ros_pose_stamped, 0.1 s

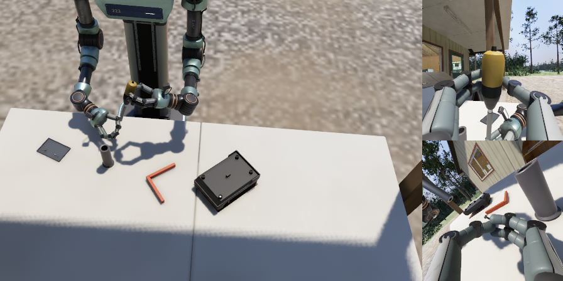R 514 -39 840, 62 78 -8, 61 -54 -57, 0, tips 0 -4 129, 12 4 131, -12 3 130. L 472 30 1050, 17 -91 37, -97 -21 -9, 30, tips 0 23 144, 12 -24 146, -12 -25 146. Base. Camera 1479 285 2164, -59 4 -81, -3 100 7
right_pose: {position: {x: 0.5140, y: -0.0393, z: 0.8395}, orientation: {x: -0.728, y: -0.105, z: -0.493, w: 0.466}}
right_gripper: {position: 0.0000}
right_thumb: {thumb_x: 0.0000, thumb_y: -0.0040, thumb_z: 0.1293}
right_index: {index_x: 0.0115, index_y: 0.0039, index_z: 0.1306}
right_middle: {middle_x: -0.0115, middle_y: 0.0030, middle_z: 0.1301}
left_pose: {position: {x: 0.4724, y: 0.0296, z: 1.0503}, orientation: {x: 0.412, y: -0.378, z: 0.661, w: 0.500}}
left_gripper: {position: 0.0304}
left_thumb: {thumb_x: 0.0000, thumb_y: 0.0231, thumb_z: 0.1443}
left_index: {index_x: 0.0115, index_y: -0.0244, index_z: 0.1459}
left_middle: {middle_x: -0.0115, middle_y: -0.0245, middle_z: 0.1461}
base: {forward: 0.0000, left: 0.0000, turn_left: 0.000}

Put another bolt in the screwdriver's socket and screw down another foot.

right_pose: {position: {x: 0.5144, y: -0.0387, z: 0.8395}, orientation: {x: -0.724, y: -0.090, z: -0.509, w: 0.458}}
right_gripper: {position: 0.0003}
right_thumb: {thumb_x: 0.0000, thumb_y: -0.0010, thumb_z: 0.1272}
right_index: {index_x: 0.0115, index_y: 0.0004, index_z: 0.1285}
right_middle: {middle_x: -0.0115, middle_y: 0.0002, middle_z: 0.1282}
left_pose: {position: {x: 0.4862, y: 0.0317, z: 1.0268}, orientation: {x: 0.420, y: -0.338, z: 0.666, w: 0.515}}
left_gripper: {position: 0.0151}
left_thumb: {thumb_x: 0.0000, thumb_y: -0.0016, thumb_z: 0.1339}
left_index: {index_x: 0.0115, index_y: -0.0055, index_z: 0.1390}
left_middle: {middle_x: -0.0115, middle_y: -0.0049, middle_z: 0.1399}
base: {forward: 0.0000, left: -0.0001, turn_left: 0.000}
